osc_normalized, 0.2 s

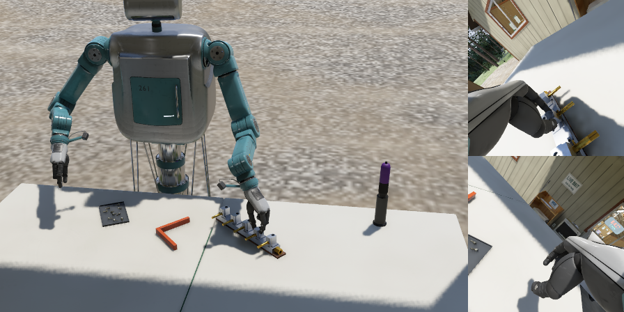R 446 -271 904, 20 4 -98, 96 17 21, 25, tips 15 19 124, 15 75 125, 6 44 74. L 520 446 816, 4 -1 -100, -63 -78 -1, 6, tips 16 -32 124, 16 -62 125, 7 -45 63. Base. Camera 2079 647 1841, -89 -16 -43, -16 99 -2

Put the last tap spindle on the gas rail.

[0.000, 0.000, 0.000, 0.000, 0.000, 0.000, 0.48, 0.000, 0.000, 0.000, 0.000, 0.000, 0.000, 0.000, 0.000, 0.000, 0.002, 0.004, -0.016, 0.000, 0.000, 0.000, 1.00, 0.000, 0.000, 0.000, 0.000, 0.000, 0.000, 0.000, 0.000, 0.000, 0.000, 0.000, 0.000]
